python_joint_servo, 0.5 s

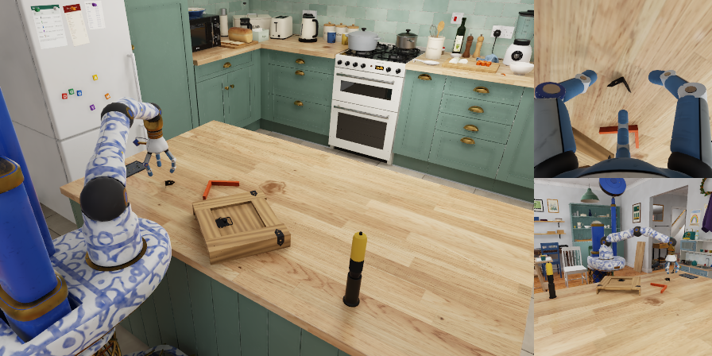R joints -48 68 -21 48 21 67 36, 548 401 82, 0 -1 -100, 100 -8 0, 82, tips 0 -49 146, 42 24 146, -42 24 147. Torso joints 531. Base. Camera -386 -829 868, 71 51 -49, 58 -81 0
arm.servo_j([-0.834, 1.182, -0.373, 0.839, 0.373, 1.177, 0.620])
arm.gripper.move(0.082)
arm.move_thumb(0.000, -0.049, 0.146)
arm.move_index(0.042, 0.024, 0.146)
arm.move_middle(-0.042, 0.024, 0.147)
torso.move(0.531)
base.move(0.000, 0.000, 0.000)

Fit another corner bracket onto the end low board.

arm.servo_j([-0.835, 1.213, -0.367, 0.810, 0.376, 1.170, 0.633])
arm.gripper.move(0.084)
arm.move_thumb(0.000, -0.050, 0.146)
arm.move_index(0.043, 0.025, 0.146)
arm.move_middle(-0.043, 0.025, 0.146)
